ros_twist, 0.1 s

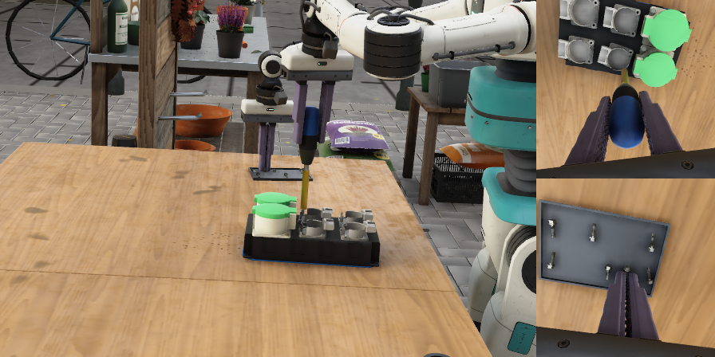R 582 -366 776, 1 -3 -100, 95 30 0, 3. L 445 108 973, 5 -11 -99, 90 43 -1, 36. Base. Camera 337 1789 1363, 10 -96 -27, -99 -12 6

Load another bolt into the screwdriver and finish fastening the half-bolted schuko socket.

right_twist: {linear: {x: 0.000, y: 0.000, z: 0.000}, angular: {x: 0.00, y: 0.00, z: 0.00}}
right_gripper: {position: 0.000}
left_twist: {linear: {x: 0.007, y: 0.003, z: 0.005}, angular: {x: 0.00, y: 0.00, z: 0.00}}
left_gripper: {position: 0.026}
cmd_vel: {linear: {x: 0.000, y: 0.000}, angular: {z: 0.00}}
